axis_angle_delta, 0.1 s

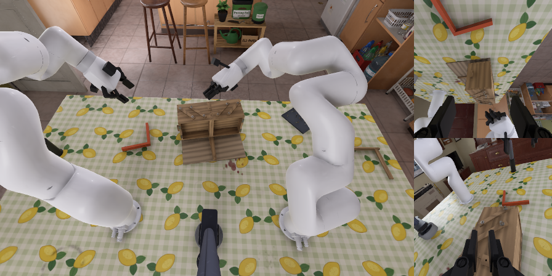R 516 14 228, -59 74 -33, 80 48 -36, 15. L 479 352 256, 0 -57 -82, 100 0 0, 75. Camera -89 3 796, 55 2 -83, 4 -100 0

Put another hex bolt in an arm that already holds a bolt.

right position: 0.4 -4.9 0.0; rotation: -0.83 0.44 -0.34 19.1; gripper: 1.1
left position: 0.0 0.0 0.0
